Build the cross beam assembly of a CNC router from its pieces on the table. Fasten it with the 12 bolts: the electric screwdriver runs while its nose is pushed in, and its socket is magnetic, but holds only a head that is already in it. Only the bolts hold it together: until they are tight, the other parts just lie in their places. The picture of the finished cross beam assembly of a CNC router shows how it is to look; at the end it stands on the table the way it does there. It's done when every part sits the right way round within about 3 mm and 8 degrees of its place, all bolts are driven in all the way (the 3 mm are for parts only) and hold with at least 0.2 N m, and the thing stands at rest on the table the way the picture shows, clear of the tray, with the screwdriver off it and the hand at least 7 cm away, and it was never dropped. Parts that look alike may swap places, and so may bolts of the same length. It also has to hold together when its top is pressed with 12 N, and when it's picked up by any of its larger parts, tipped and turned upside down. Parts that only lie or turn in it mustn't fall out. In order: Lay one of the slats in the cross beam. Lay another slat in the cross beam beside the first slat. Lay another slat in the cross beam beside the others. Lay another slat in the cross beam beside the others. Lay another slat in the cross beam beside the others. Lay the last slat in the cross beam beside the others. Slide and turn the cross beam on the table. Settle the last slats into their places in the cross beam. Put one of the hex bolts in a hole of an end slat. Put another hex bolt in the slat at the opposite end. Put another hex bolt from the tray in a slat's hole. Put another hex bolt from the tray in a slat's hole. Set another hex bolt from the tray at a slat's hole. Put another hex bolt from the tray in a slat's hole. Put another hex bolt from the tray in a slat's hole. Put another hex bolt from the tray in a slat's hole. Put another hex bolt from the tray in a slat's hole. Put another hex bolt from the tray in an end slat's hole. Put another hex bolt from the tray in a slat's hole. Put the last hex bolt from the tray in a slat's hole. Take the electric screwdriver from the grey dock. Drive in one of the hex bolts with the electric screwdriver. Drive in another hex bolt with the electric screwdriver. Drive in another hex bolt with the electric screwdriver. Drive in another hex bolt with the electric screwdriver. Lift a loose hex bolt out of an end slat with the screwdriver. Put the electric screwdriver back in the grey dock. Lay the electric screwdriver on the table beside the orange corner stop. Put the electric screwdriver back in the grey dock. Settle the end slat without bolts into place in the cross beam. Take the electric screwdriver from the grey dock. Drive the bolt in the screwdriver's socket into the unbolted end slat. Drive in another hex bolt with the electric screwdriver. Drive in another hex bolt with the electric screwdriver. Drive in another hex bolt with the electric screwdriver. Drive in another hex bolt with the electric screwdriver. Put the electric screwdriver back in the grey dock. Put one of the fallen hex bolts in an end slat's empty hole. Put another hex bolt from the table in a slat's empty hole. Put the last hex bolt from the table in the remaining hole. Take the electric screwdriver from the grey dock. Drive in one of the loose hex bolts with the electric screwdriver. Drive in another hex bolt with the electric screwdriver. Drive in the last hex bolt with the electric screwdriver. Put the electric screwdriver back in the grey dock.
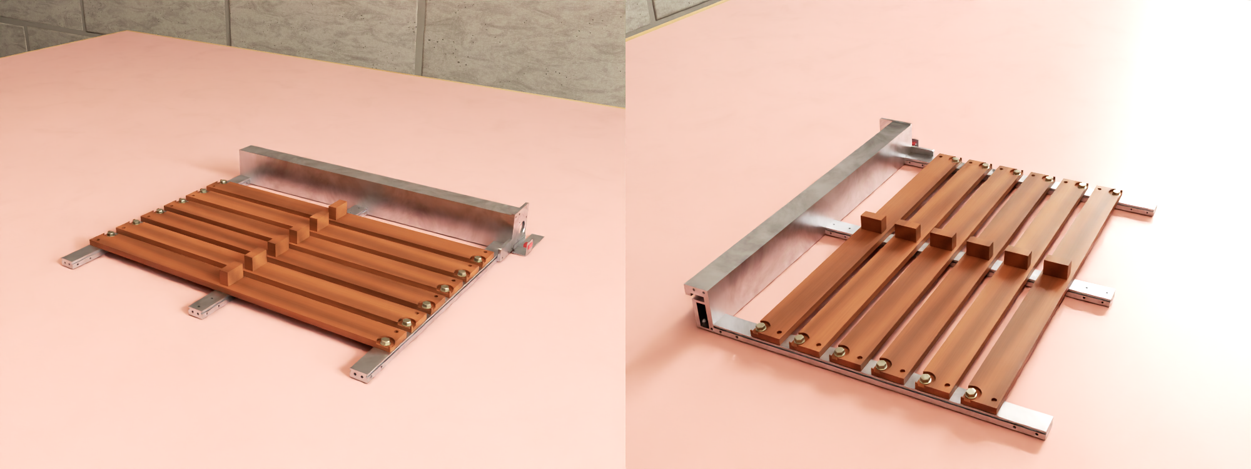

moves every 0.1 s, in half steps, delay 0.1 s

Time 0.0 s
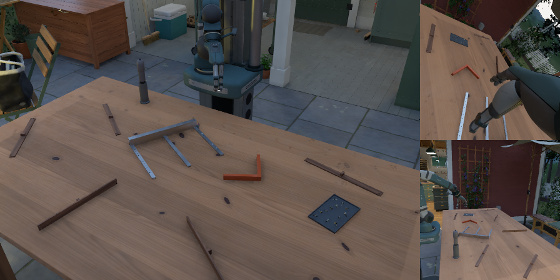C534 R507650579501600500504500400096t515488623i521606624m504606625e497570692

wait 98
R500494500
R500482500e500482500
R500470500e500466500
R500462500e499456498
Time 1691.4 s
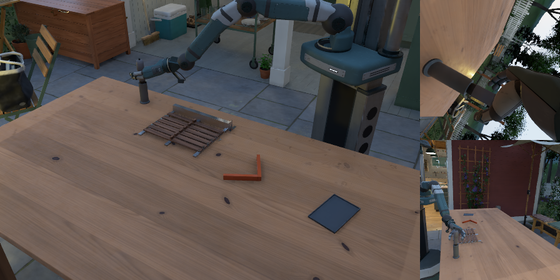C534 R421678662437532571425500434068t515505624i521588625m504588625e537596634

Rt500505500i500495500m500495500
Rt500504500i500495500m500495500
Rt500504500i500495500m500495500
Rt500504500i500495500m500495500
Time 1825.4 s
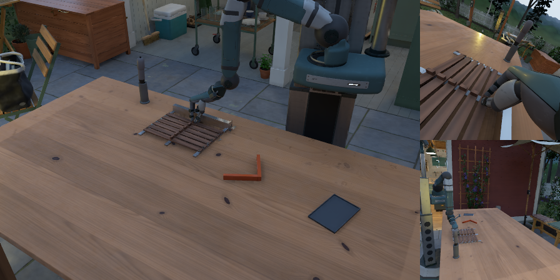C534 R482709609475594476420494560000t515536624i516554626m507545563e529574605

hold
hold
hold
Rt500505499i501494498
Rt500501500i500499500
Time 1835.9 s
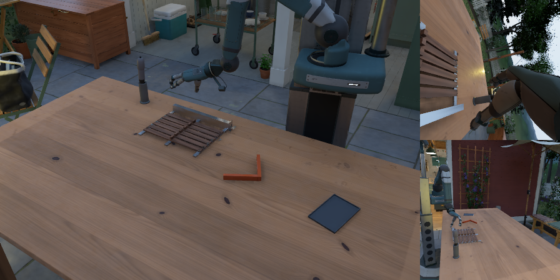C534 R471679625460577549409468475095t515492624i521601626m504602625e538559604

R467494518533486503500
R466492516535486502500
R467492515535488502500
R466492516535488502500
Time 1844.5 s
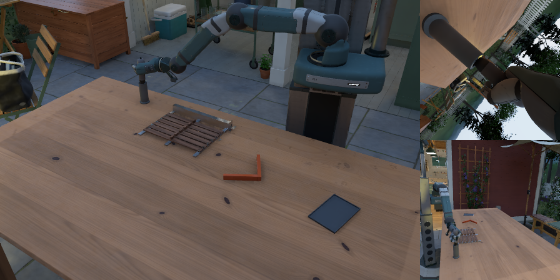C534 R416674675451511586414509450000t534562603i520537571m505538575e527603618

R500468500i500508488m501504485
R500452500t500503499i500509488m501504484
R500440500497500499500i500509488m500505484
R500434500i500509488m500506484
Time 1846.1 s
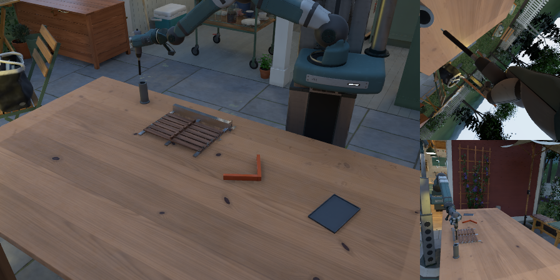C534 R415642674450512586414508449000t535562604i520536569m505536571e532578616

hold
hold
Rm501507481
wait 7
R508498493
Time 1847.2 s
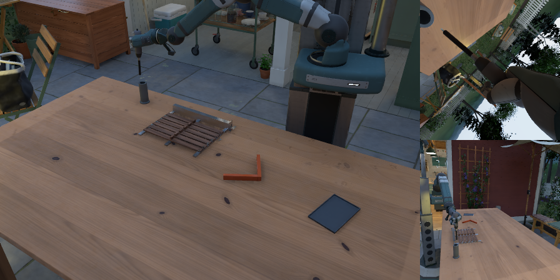C534 R415642674450512586414508449000t535562604i520536569m506535571e532578616

R522500481499498498500
R537500467
R551500455499496498500
R558500448499496498500
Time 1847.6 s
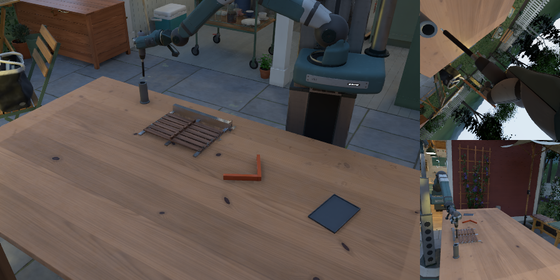C534 R421643669449512585415509448000t535562604i520536569m506535571e533573615

R565500447498496496500
R568500445498496496500
R570498444498496496500
R569504447498496496500m500507481
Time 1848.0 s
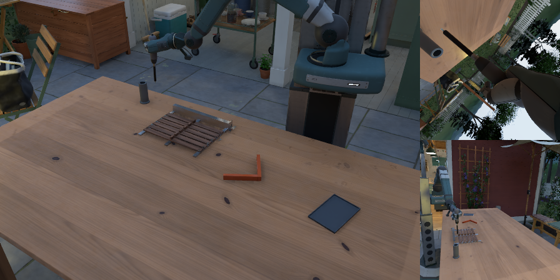C534 R436643655446514583417510445000t535562604i520536569m506535571e539559609

R568514450498496496500
R553538460
R533564478499498498500
R516580491
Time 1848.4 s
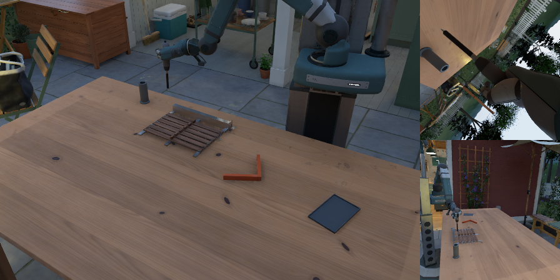C534 R448651646444515582419511443000t535562604i520536569m505535571e540558607

R504578498499500498500i500510489
R501568497
R501556497
R501544497
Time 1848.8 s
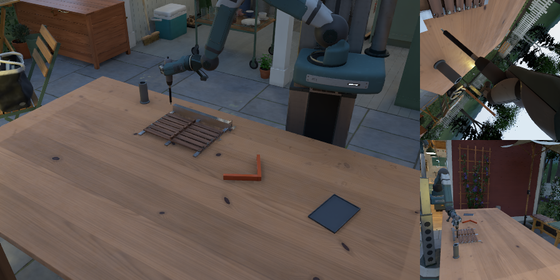C534 R448665646444516582419512442000t535562604i520536569m505535571e534567609

R499532498
R499520498
R501508497
R501500497499500498500
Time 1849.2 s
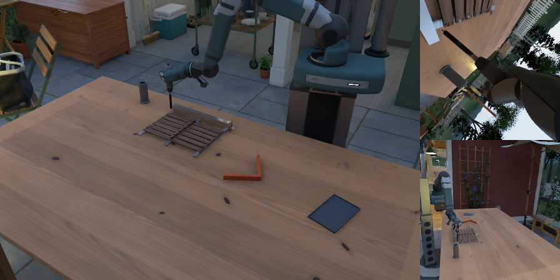C534 R448671646444516582419512442000t535562604i520536569m505535571e531573610

hold
hold
hold
hold
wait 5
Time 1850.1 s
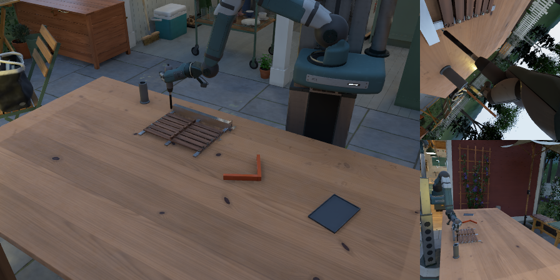C534 R448671646444516581419512442000t535562604i520536569m505535571e531573610

hold
hold
Ri499510489
Rm501507482
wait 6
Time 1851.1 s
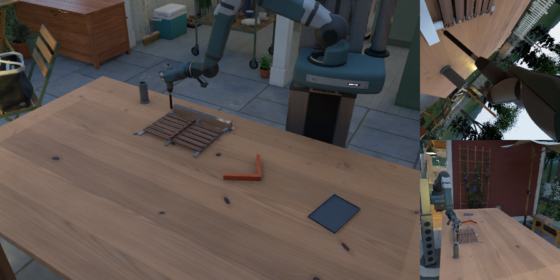C534 R448671646444516581419512442000t535562604i520536569m506535571e531573610

hold
hold
hold
Ri500510489
hold
hold
hold
Rm500507482
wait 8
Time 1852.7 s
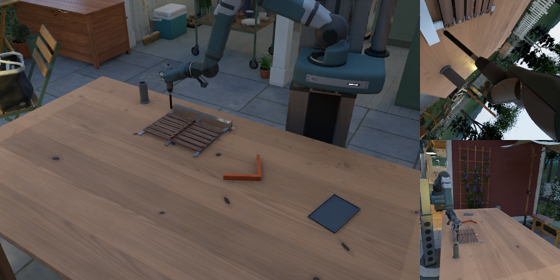C534 R448671646444516581419512442000t535562604i520536569m505535571e531573610

hold
hold
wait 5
R501498493
R502498478500496500500
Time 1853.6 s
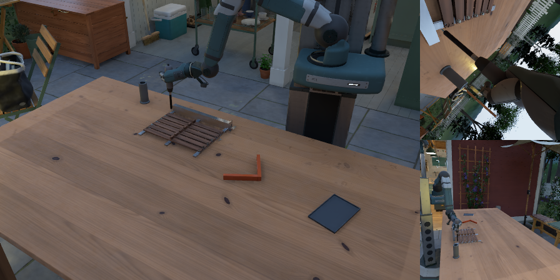C534 R448671646444516581419512442000t535562604i520536569m505535571e531573610

R504496469500494500500
R503494467
R501496472497496499500
R501502481
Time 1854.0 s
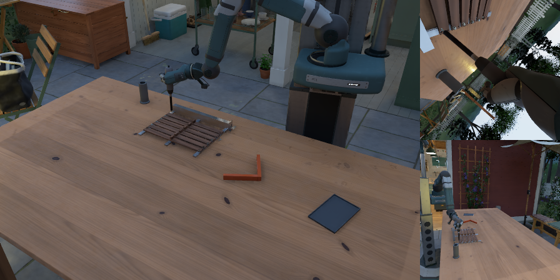C534 R448671640442516580421512440000t535562604i520536569m505535571e531572607

R501504490499498498500
R502502495
hold
Ri499510490
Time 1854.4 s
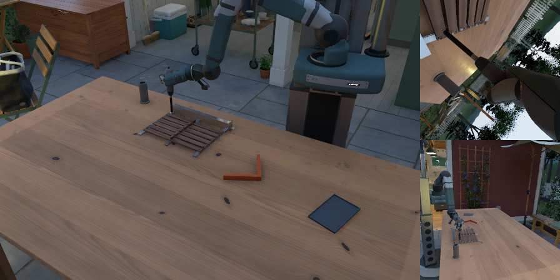C534 R449671638441516579422512439000t535562604i520536569m505535571e531572606

hold
hold
hold
R500500500
hold
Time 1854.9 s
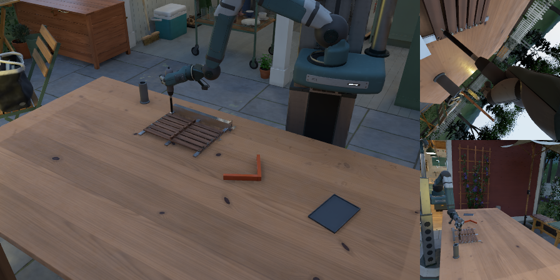C534 R449671637441516579422512439000t535562604i519536570m505535571e531572606

R502500499
R502500499
R500502500
R499502498
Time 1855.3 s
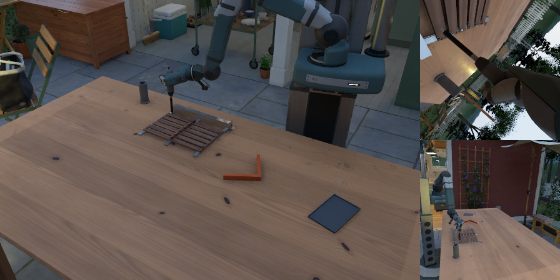C534 R449672637441516579422512439000t535562604i519536570m505535571e530573606

hold
Ri500510489
R500500500
hold
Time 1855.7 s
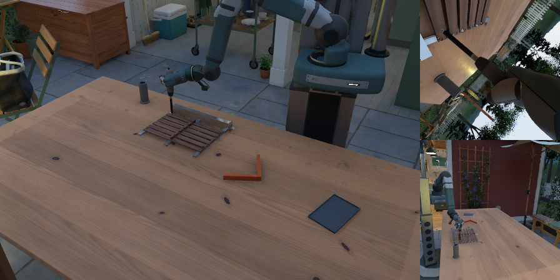C534 R449672637441516579422512439000t535562604i520536569m505535571e530573606

R500502500
hold
hold
R500500500
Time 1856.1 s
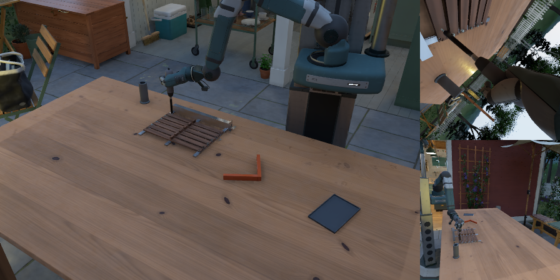C534 R449673638441516579422512439000t535562604i520536569m505535571e530573606

R500502500
R502502499500500500500
R500498500
hold
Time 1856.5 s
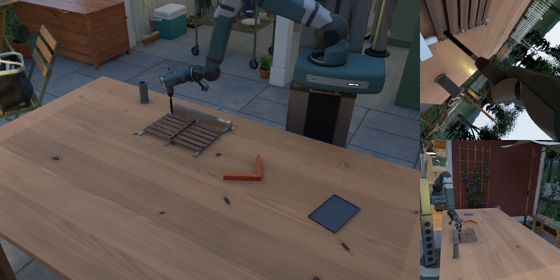C534 R449673638441516579422512439000t535562604i520536569m505535571e530573606

hold
hold
hold
hold
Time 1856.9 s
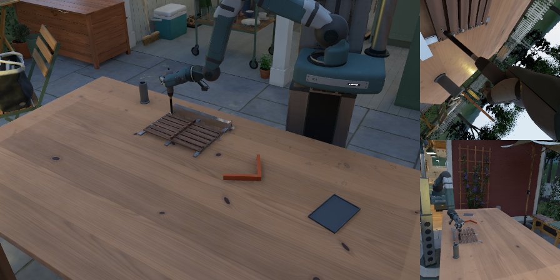C534 R448673638441516579422513439000t535562604i520536569m505535571e530573606

hold
hold
R498496501
R494492506
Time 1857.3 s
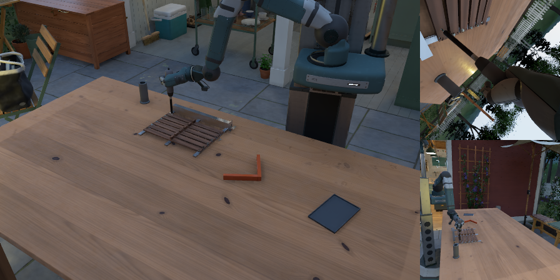C534 R448673638441516579422513439000t535562604i520536569m505535571e530573606

R491492512500502500500
R488496516
R491502514
R492504511497502499500m501507482
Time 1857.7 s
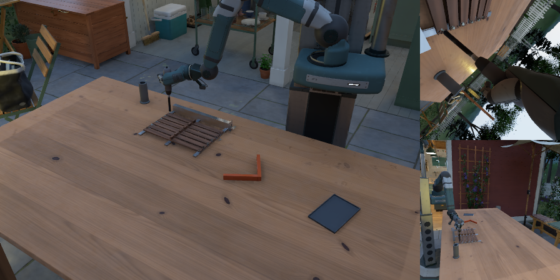C534 R446672641441515580421513440000t535562604i520536569m505535571e530574607

hold
R498500501
hold
hold
hold
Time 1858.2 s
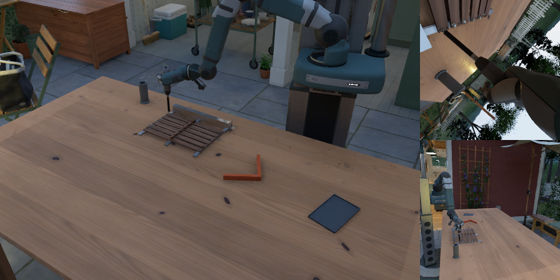C534 R445672642442516580421512440000t535562604i520536569m506535571e530575608

hold
hold
Rm500507482
hold
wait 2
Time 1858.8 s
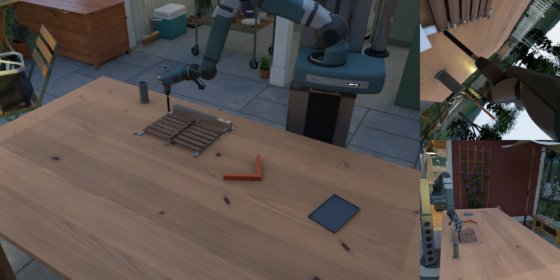C534 R445672642442516580421512440000t535562604i520536569m505535571e530575608

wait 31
Ri501510489
hold
hold
R501500502i500510489
R502500504
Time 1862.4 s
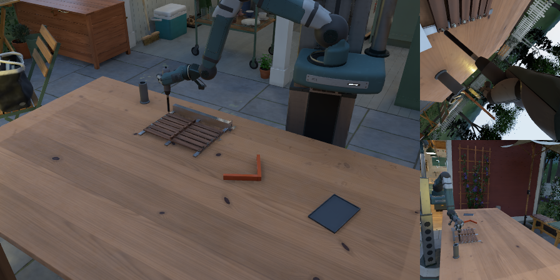C534 R445672642442516580421512440000t535562604i520536569m506535571e530575608

hold
R500500500500500500500
hold
Ri499510489
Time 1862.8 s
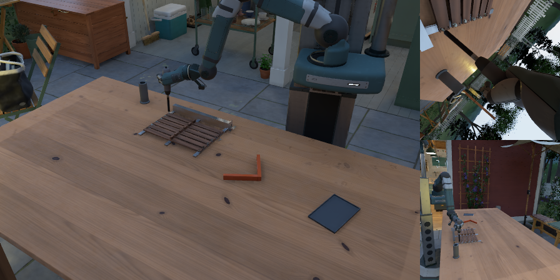C534 R445673642442516580421512440000t535562604i520536569m506535571e530575608

R502498499
hold
Rm501507483
hold
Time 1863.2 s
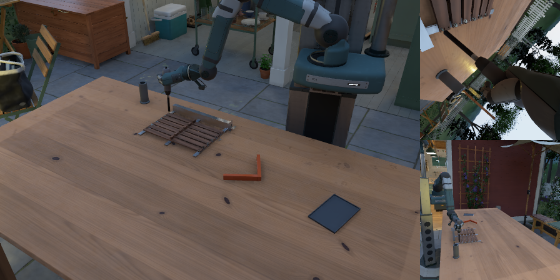C534 R446673642442515580421512440000t535562604i520536569m506535571e530575608

hold
hold
hold
hold
Rm500507483
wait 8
R500500500
R500502500
R502504499
hold
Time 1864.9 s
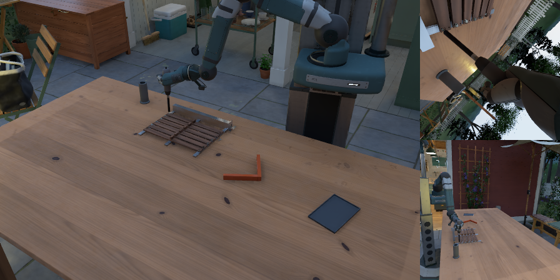C534 R446673642442515580421512440000t535562604i520536569m505535571e530575608

hold
R499500498
hold
hold
hold
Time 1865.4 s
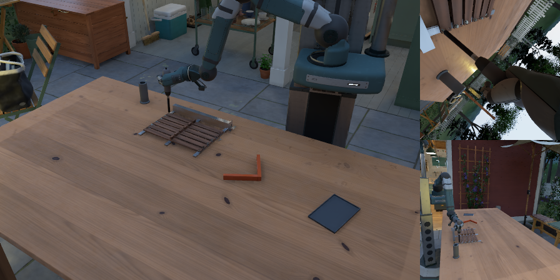C534 R445674642442515580421512440000t535562604i520536569m505535571e530576608

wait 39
R500500500
R500502500
hold
R500500500
hold
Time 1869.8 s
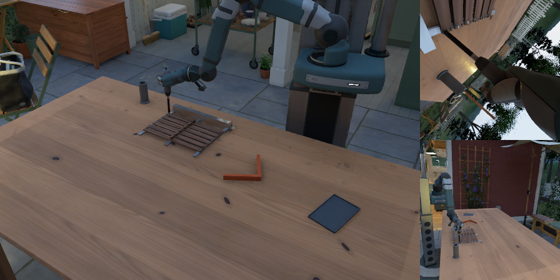C534 R445674642442515580421512440000t535562604i520536569m505535571e529576608

hold
hold
hold
hold
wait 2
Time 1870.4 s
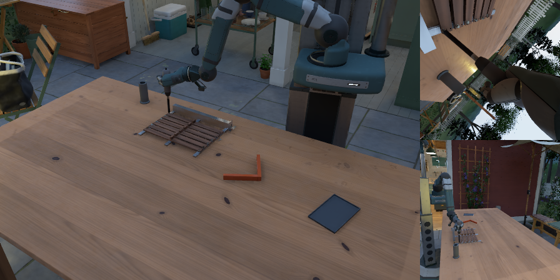C534 R445674642442515580421512440000t535562604i520536569m505535571e529576608

R501500497
hold
hold
R500500500
hold
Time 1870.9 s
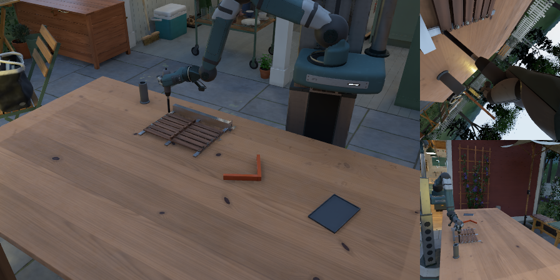C534 R445674642442516580421512440000t535562604i520536569m505535571e529576608

hold
hold
hold
hold
hold
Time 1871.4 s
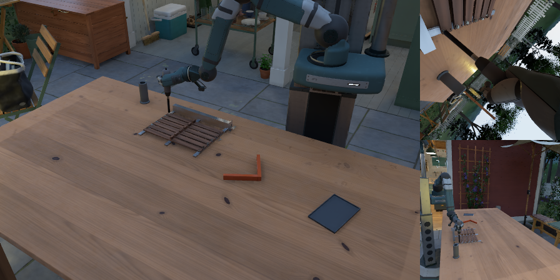C534 R445674642442516580421512440000t535562604i520536569m505535571e529576608

hold
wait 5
R502502499
hold
hold
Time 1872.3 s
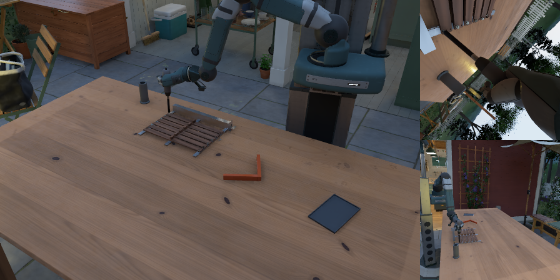C534 R445674642442516580421512440000t535562604i520536569m505535571e529576608

hold
hold
hold
hold
